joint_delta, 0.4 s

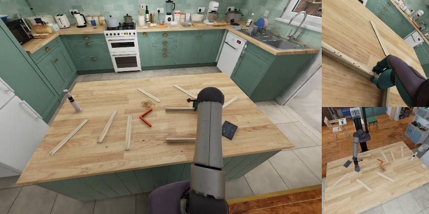R joints 18 66 -10 65 50 19 -52, 714 -237 24, 0 0 -100, 98 -17 0, 6, tips 15 35 124, 22 55 126, 4 57 125, -12 57 122, -27 57 110. Torso joints 655. Base. Camera 24 142 783, 70 -9 -71, -13 -99 0

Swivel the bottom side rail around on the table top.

R443485392568530448668494t505539479i497479490m501492497r501494498l501495499 B500500500
